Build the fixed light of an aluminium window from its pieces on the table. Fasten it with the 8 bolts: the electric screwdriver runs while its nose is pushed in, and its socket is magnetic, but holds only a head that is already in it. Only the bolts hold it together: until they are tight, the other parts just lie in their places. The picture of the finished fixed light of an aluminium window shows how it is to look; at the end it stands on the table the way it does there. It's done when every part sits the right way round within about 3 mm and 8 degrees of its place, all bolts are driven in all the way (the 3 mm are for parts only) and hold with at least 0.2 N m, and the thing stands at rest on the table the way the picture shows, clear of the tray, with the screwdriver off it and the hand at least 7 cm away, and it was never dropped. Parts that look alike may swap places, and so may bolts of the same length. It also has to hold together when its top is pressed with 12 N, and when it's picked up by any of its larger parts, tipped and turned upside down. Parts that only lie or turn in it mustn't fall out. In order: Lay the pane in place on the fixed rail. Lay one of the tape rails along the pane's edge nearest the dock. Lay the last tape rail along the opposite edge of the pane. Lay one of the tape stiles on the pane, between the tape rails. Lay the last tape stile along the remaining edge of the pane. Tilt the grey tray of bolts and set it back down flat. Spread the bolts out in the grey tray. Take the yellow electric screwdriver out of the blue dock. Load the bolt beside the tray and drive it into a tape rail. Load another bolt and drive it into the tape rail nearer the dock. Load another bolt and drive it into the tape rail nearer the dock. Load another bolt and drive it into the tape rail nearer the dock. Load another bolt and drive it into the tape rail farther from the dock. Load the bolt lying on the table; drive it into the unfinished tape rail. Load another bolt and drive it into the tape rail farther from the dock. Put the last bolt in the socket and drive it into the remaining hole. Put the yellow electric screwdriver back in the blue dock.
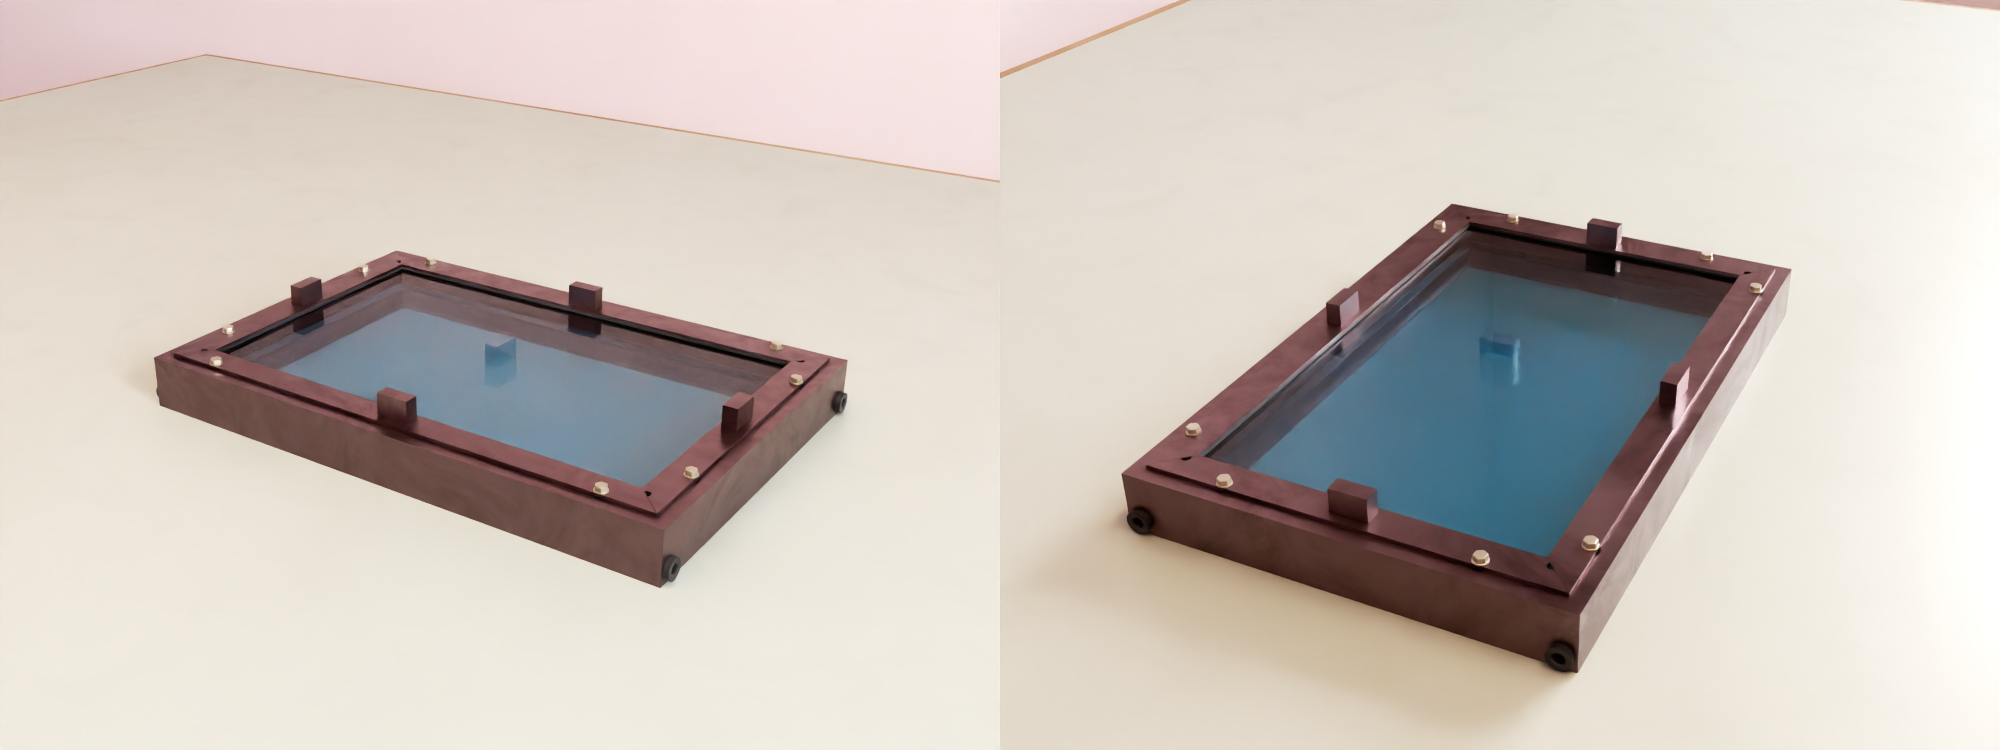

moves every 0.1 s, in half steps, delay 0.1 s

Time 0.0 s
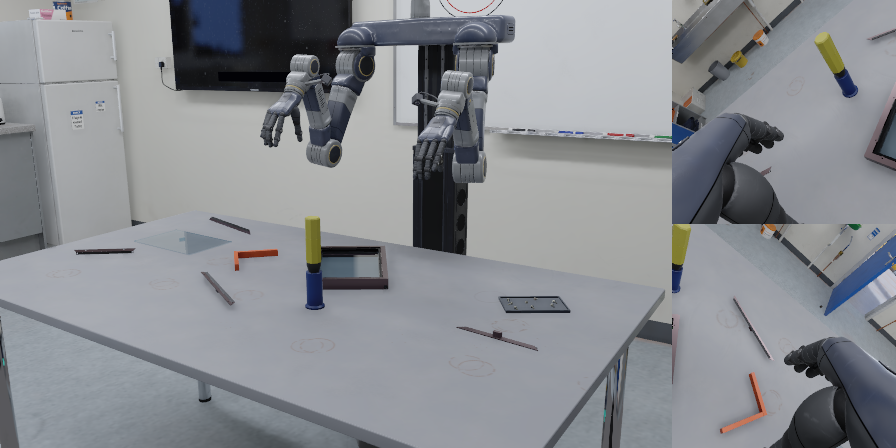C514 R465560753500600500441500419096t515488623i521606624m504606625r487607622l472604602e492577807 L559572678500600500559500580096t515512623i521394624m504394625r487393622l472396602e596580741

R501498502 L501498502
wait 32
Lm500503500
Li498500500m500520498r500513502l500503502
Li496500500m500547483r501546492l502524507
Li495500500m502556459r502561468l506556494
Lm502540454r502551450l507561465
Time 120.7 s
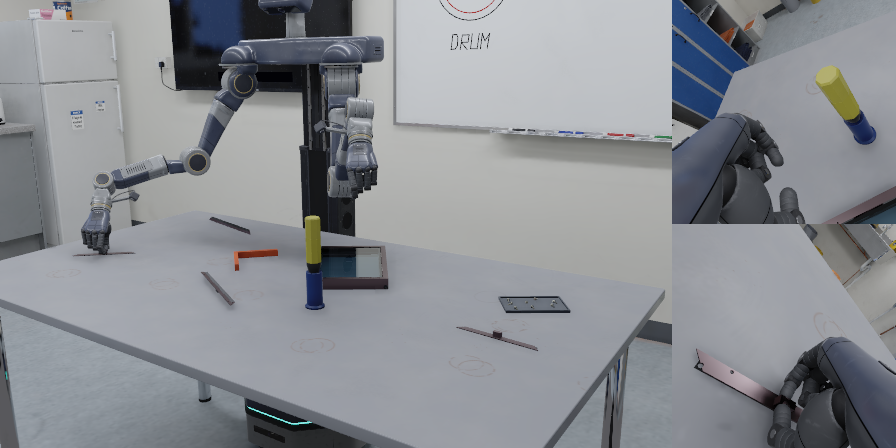C514 R319647766500600494502494400000t518535606i519554608m506543570r490541562l479540556e383585827 L512587672500600500503500600013t518473606i517433608m506456574r490460566l479461560e506591750

R501464502
R501450502
R501432502
R500416500
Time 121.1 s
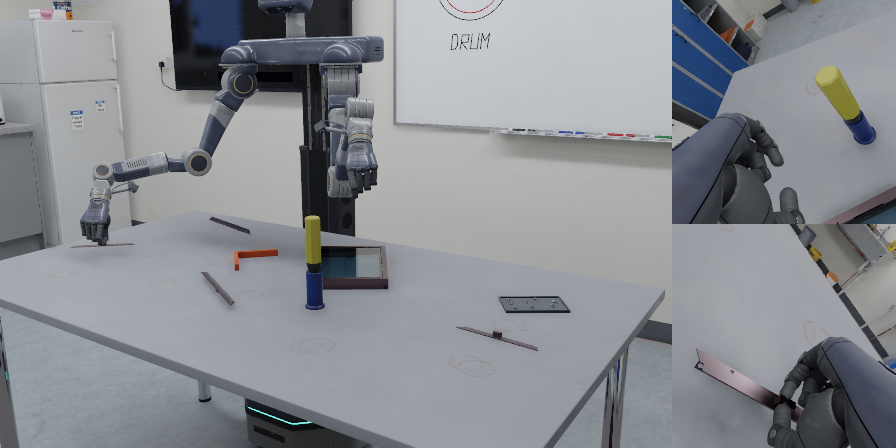C514 R319639766500600494502494400000t518535606i519554608m506543570r490541562l479540556e384585828 L512587672500600500503500600013t518473606i517433608m506456574r490460566l479461560e506591750

R502412499
R503420500
R501438502
R498456501
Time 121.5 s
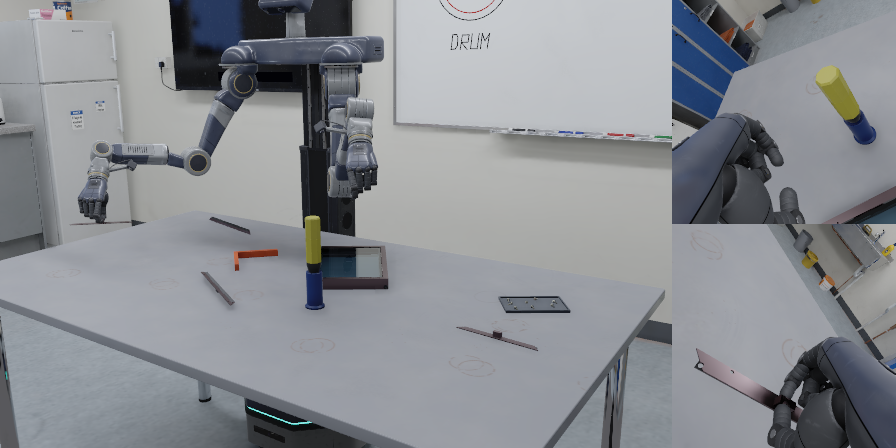C514 R319621766500600494502494400000t518535606i519554608m506543570r490541562l479540556e383585828 L512587672500600500503500600013t518473606i517433608m506456574r490460566l479461560e506591750

R500474500
hold
hold
hold
hold
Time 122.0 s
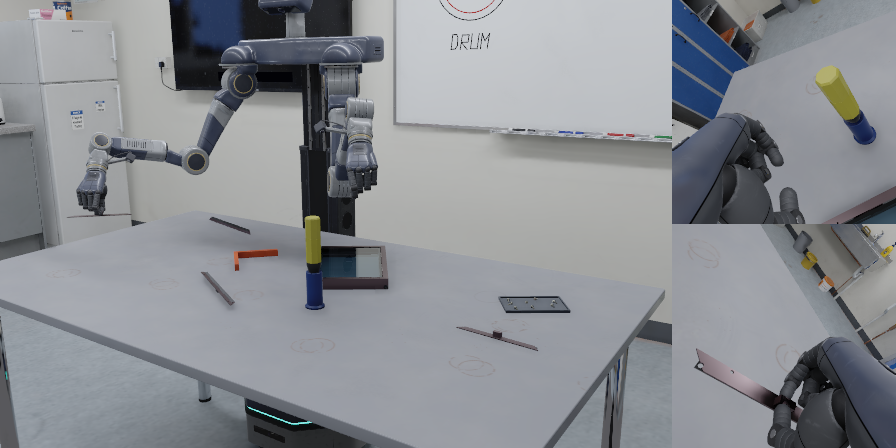C514 R319617765500600494502494400000t518535606i519554608m506543570r490541562l479540556e382584827 L512587672500600500503500600013t518473606i517433608m506456574r490460566l479461560e506591750

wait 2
B500505500
B500514500
B500524500
B500532500
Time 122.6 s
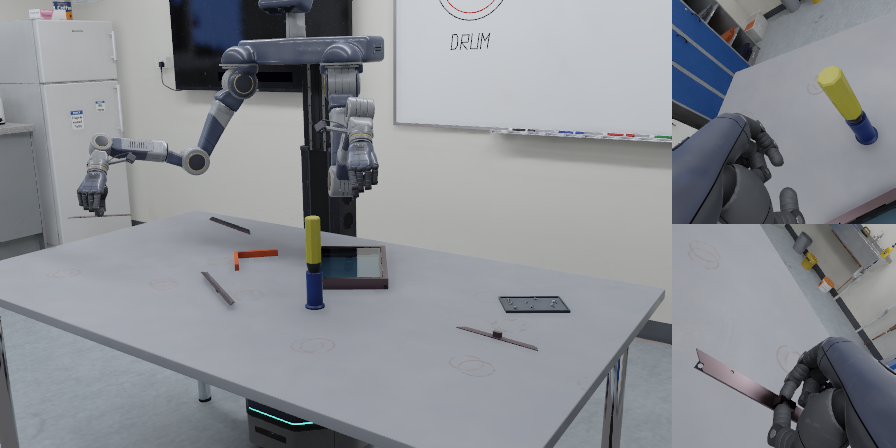C514 R320617764501600493502493400000t518535606i519554608m506543570r490541562l479540556e384584826 L513586671501600499503501600013t518473606i517433608m506456574r490460566l479461560e508591749

B500541500
B501549499
B501555499
B500559500
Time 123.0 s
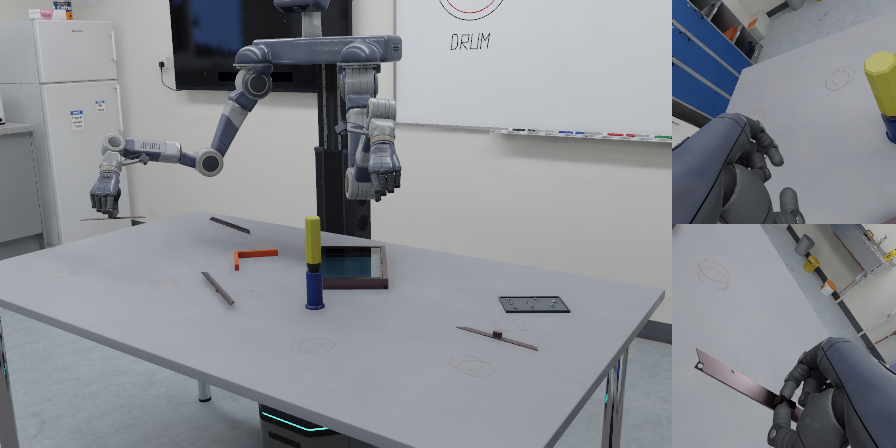C514 R335617754500600494502494400000t518535606i519554608m506543570r490541562l479540556e398584815 L528587660500600499503501600013t518473606i517433608m506456574r490460566l479461560e522591739

B500563500
B501566499
B501567499
B500566500
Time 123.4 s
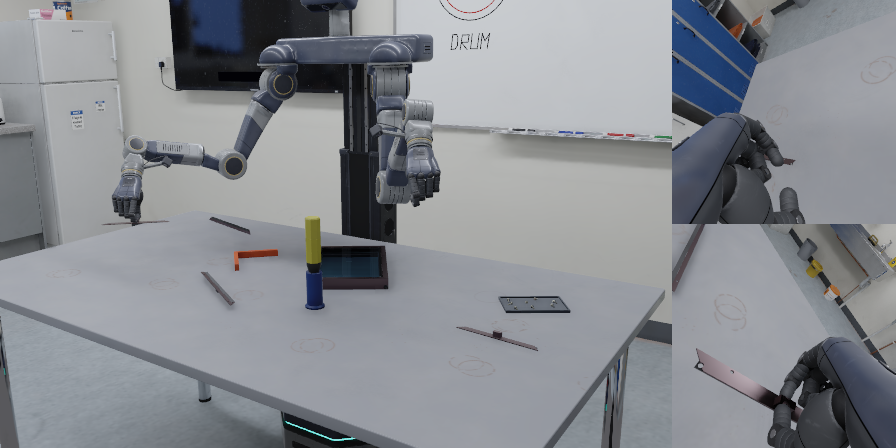C514 R356617738500600494502494400000t518535606i519554608m506543570r490541562l479540556e419584799 L550587644500600499503501600013t518473606i517433608m506456574r490460566l479461560e544591722

B500564500
B501560500
B501555500
B500549500
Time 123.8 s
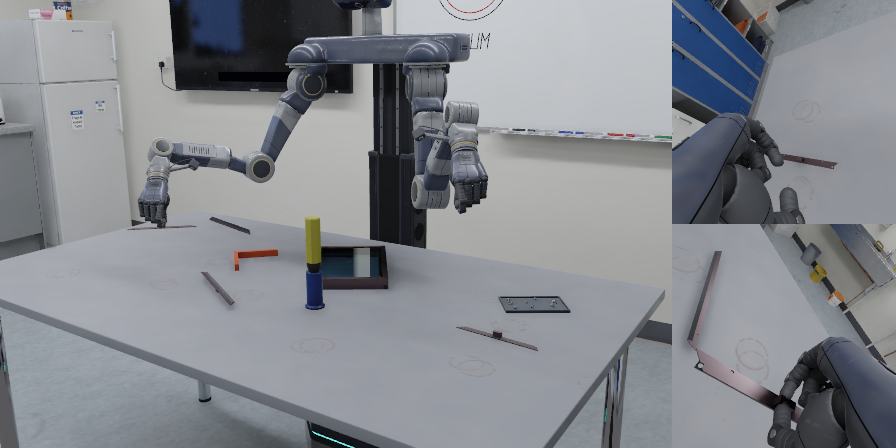C514 R379616721500600494502494400000t518535606i519554608m506543570r490541562l479540556e442584783 L573587626500600500503500600013t518473606i517433608m506456574r490460566l479461560e566591705

B500543499
B501534499
B501525500
B500516500
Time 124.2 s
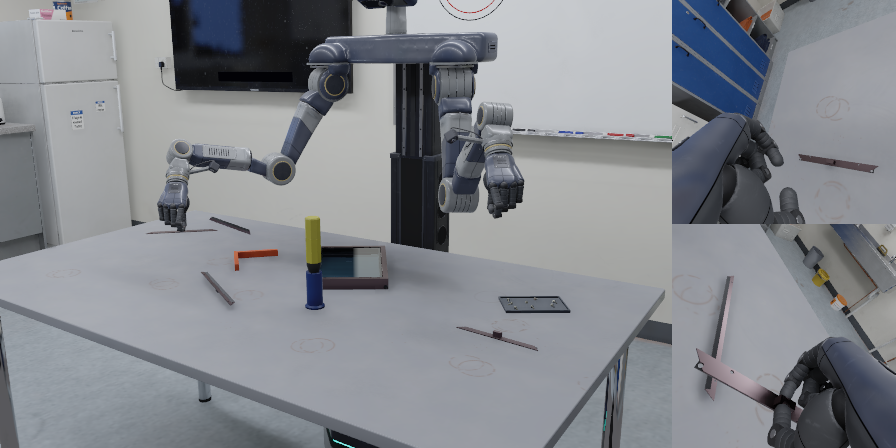C514 R395616710500600494502494400000t518535606i519554608m506543570r490541562l479540556e457584771 L588587615500600500503500600013t518473606i517433608m506456574r490460566l479461560e581591694

hold
hold
hold
hold
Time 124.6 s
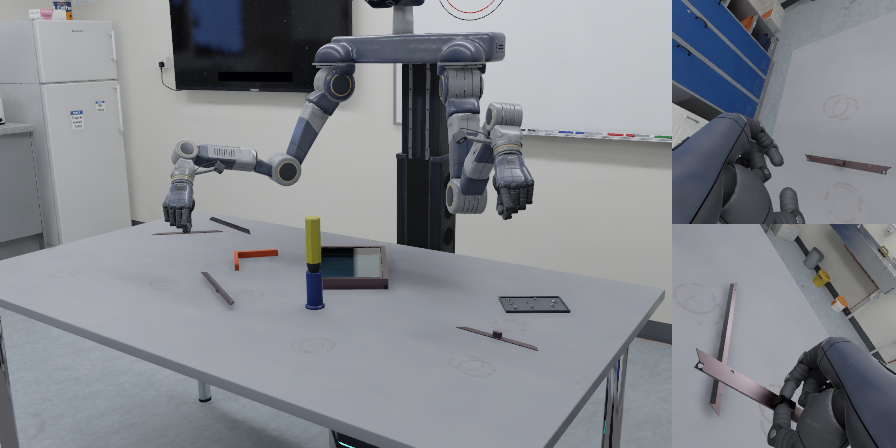C514 R397617708500600494502494400000t518535606i519554608m506543570r490541562l479540556e460584769 L590587613500600500503500600013t518473606i517433608m506456574r490460566l479461560e584591692

hold
hold
hold
hold
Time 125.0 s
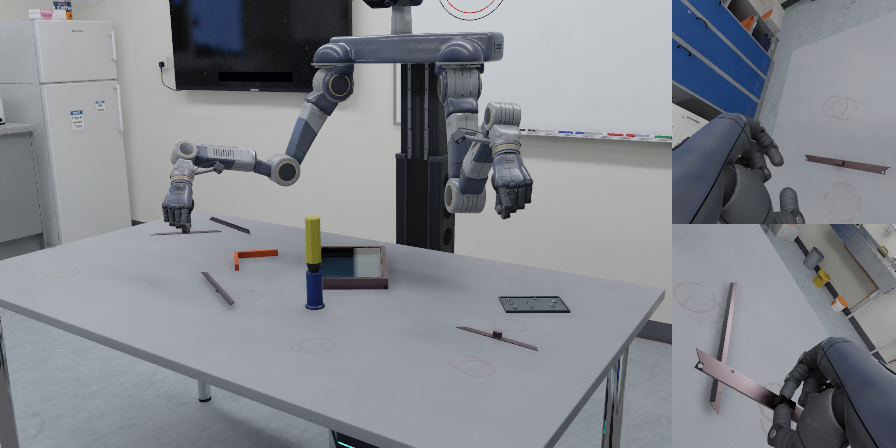C514 R397617707500600494502494400000t518535606i519554608m506543570r490541562l479540556e460584769 L590587613500600500503500600013t518473606i517433608m506456574r490460566l479461560e584591692

hold
hold
hold
hold
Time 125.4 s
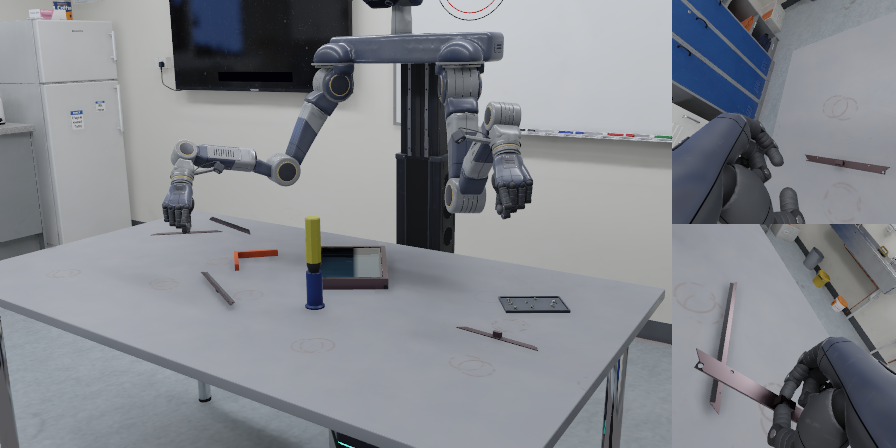C514 R397617708500600494502494400000t518535606i519554608m506543570r490541562l479540556e460584769 L590587613500600500503500600013t518473606i517433608m506456574r490460566l479461560e584591692

R507500499
R520502496
R539504491
R562506484
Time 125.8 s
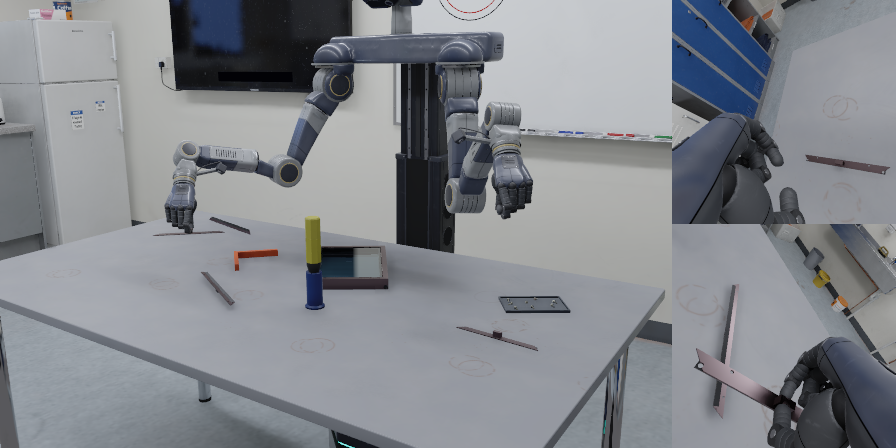C514 R400617707500600494502494400000t518535606i519554608m506543570r490541562l479540556e462585769 L590587613500600500503500600013t518473606i517433608m506456574r490460566l479461560e584591692

R580506480500502500500
R590508476
R594510475500502500500
R593510474
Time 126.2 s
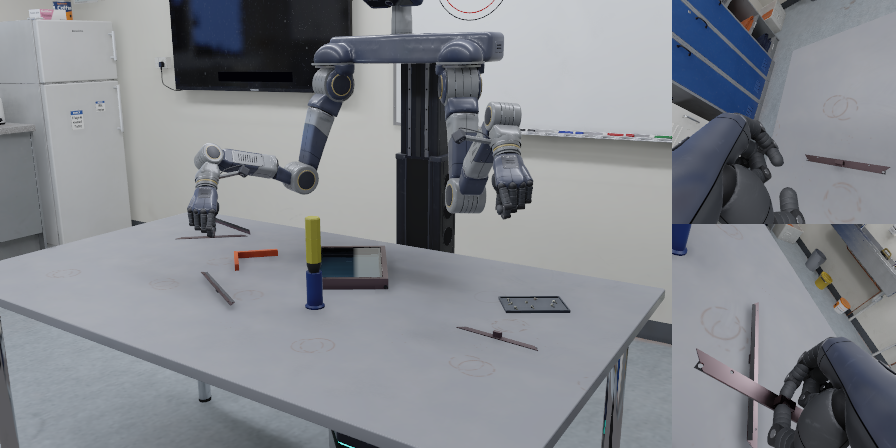C514 R418619702500600494501494400000t518535606i519554608m506543570r490541562l479540556e473591771 L590587613500600500503500600013t518473606i517433608m506456574r490460566l479461560e584591692

R593508474
R595508473499502498500
R596508471
R597510473
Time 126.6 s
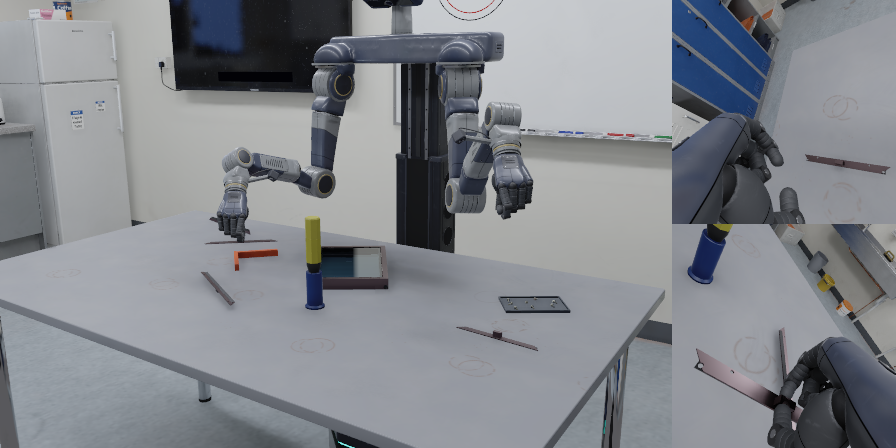C514 R438621695500600494499494400000t518535606i519554608m506543570r490541562l479540556e486595776 L590587613500600500503500600013t518473606i517433608m506456574r490460566l479461560e584591692

R596510474
R594510475500502500500
R594508475
R596506474
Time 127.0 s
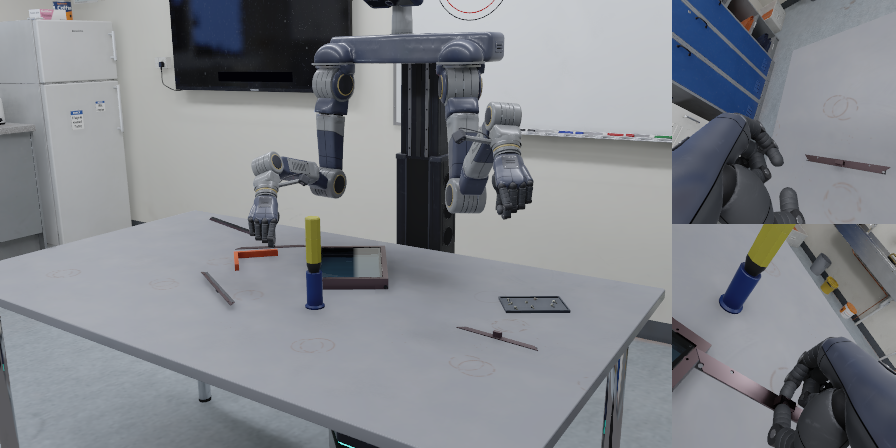C514 R459623689500600494498494400000t518535606i519554608m506543570r490541562l479540556e494597781 L590587613500600500503500600013t518473606i517433608m506456574r490460566l479461560e584591692

R595506473500502500500
R595506473
R595508473499502498500
R596508474
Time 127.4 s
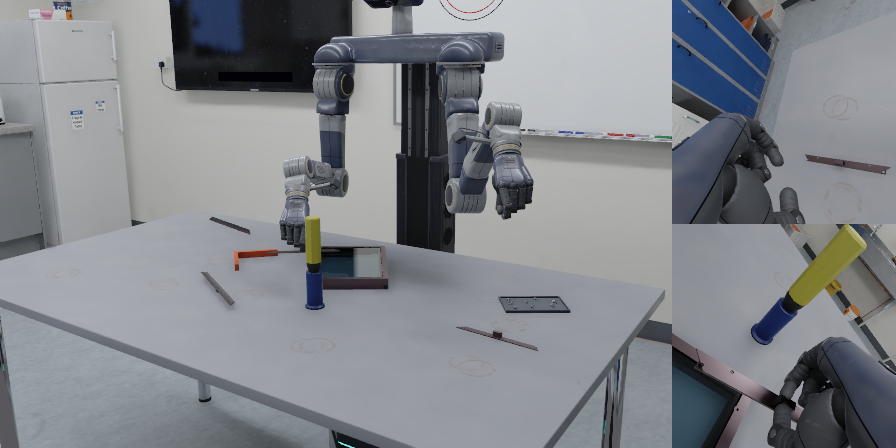C514 R483625682500600494497494400000t518535606i519554608m506543570r490541562l479540556e497597784 L590587613500600500503500600013t518473606i517433608m506456574r490460566l479461560e584591691

R593508474
R584508476500502500500
R573508481
R554504486
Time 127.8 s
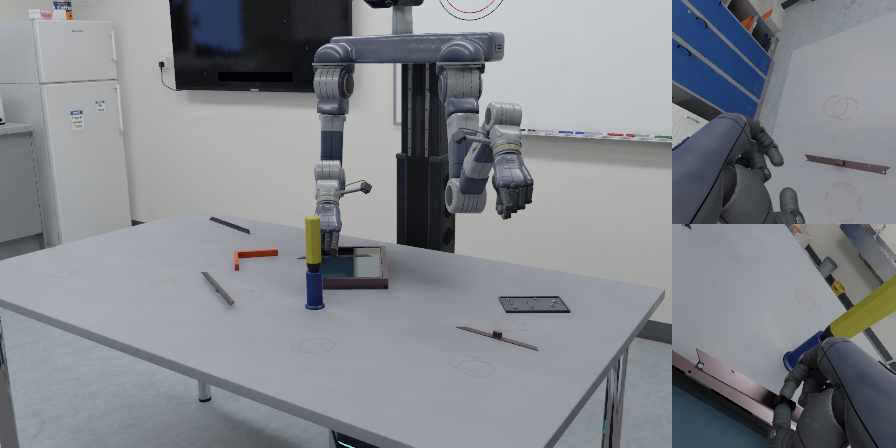C514 R500627677500600494496494400000t518535606i519554608m506543570r490541562l479540556e496597782 L590587613500600500503500600013t518473606i517433608m506456574r490460566l479461560e584591691

R535502492
R516500497
hold
hold
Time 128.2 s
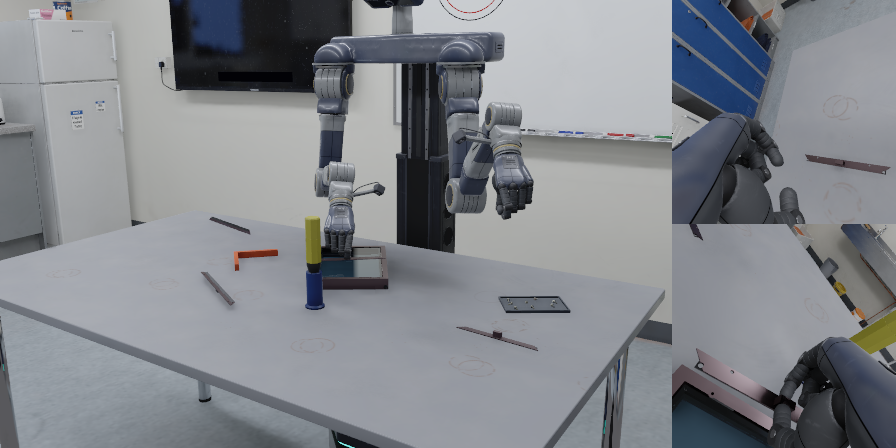C514 R506628675500600494496494400000t518535606i519554608m506543570r490541562l479540556e495597779 L590587613500600500503500600013t518473606i517433608m506456574r490460566l479461560e584591691

hold
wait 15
R500502503
R500514506498504501500
R499528508500506503500
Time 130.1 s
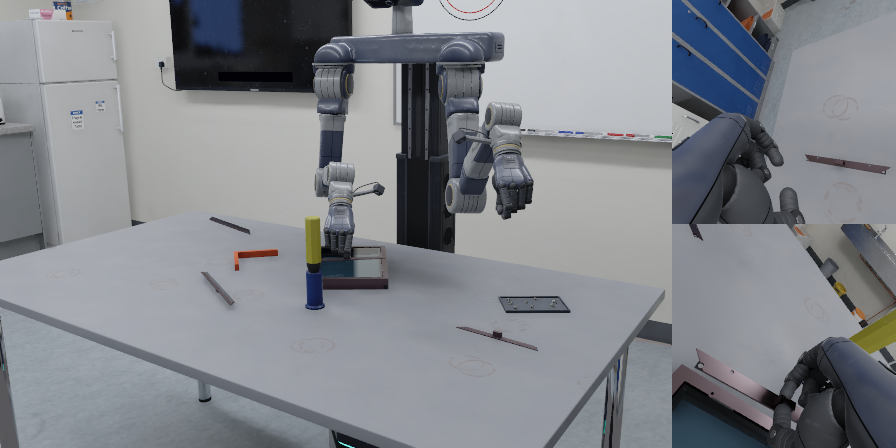C514 R506628675500600494495494400000t518535606i519554608m506543570r490541562l479540556e496597780 L590587613500600500503500600013t518473606i517433608m506456574r490460566l479461560e584591691

R501538510500508503500
R501540510498508501500
R499534508
R498520504500502500500
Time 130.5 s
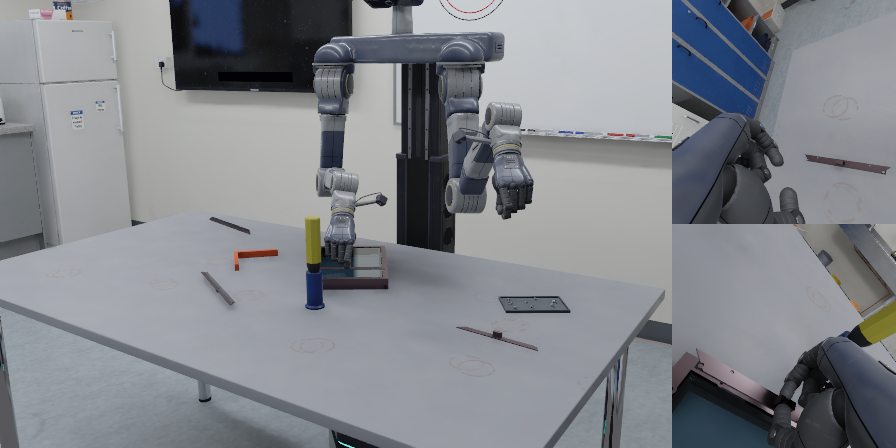C514 R506637677498600494490494401000t518535606i519554608m506543570r490541562l479540556e497597783 L590587613500600500503500600013t518473606i517433608m506456574r490460566l479461560e584591691

R500508503
R500502503
R500500503
hold
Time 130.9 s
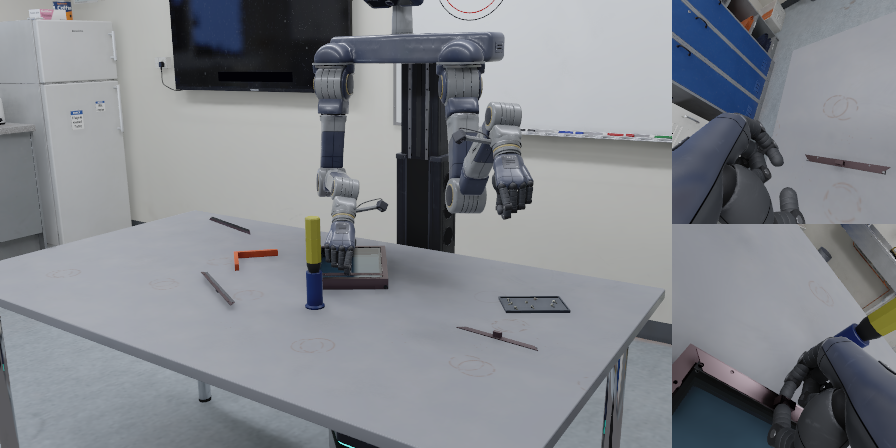C514 R506639677498600494489494401000t518535606i519554608m506543570r490541562l479540556e497597783 L590587613500600500503500600013t518473606i517433608m506456574r490460566l479461560e584591691

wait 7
R500502503
R500504503
R500506503
R500506503
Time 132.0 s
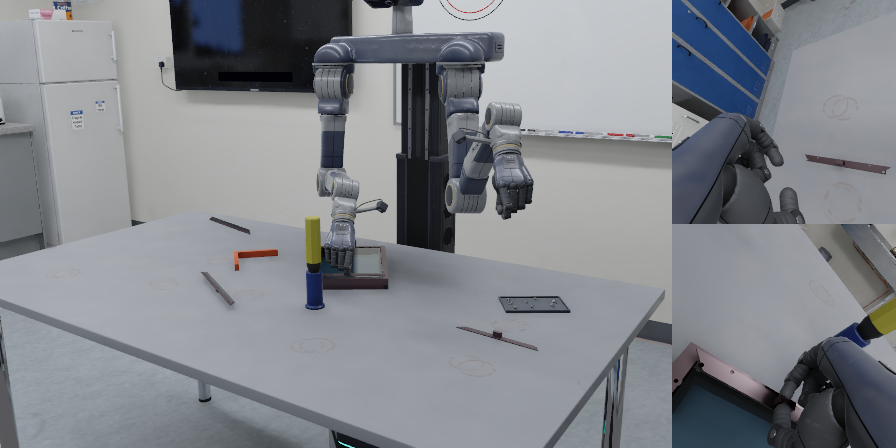C514 R506639677498600494489494401000t518535606i519554608m506543570r490541562l479540556e497597783 L590587613500600500503500600013t518473606i517433608m506456574r490460566l479461560e584591691

R500504503
R501502502
R500502500
Ri500497499
